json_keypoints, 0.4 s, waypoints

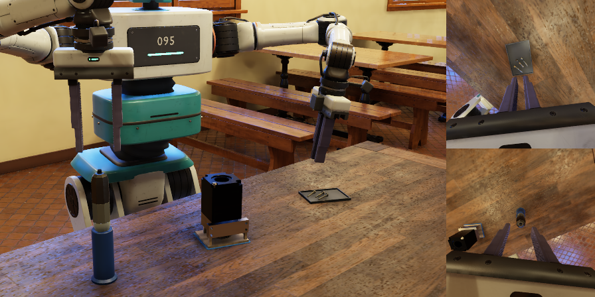R 511 -331 1024, 0 0 -100, -42 -91 0, 52. L 409 294 875, -11 -9 -99, 94 -33 -7, 14. Base. Camera 1441 -697 1311, -79 54 -29, 56 83 2
{"right": {"points": [511.3, -331.3, 1144.0, 526.4, -298.3, 1024.1, 496.3, -364.1, 1024.0]}, "left": {"points": [421.9, 304.5, 993.8, 424.9, 288.0, 873.7, 392.6, 299.5, 876.2]}, "base": [0.0, 0.0, 0.000]}

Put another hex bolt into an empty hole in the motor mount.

{"right": {"points": [511.2, -331.3, 1143.9, 526.4, -298.4, 1023.9, 496.3, -364.2, 1023.9]}, "left": {"points": [407.8, 315.0, 934.0, 418.6, 333.4, 814.7, 384.7, 327.8, 815.7]}}
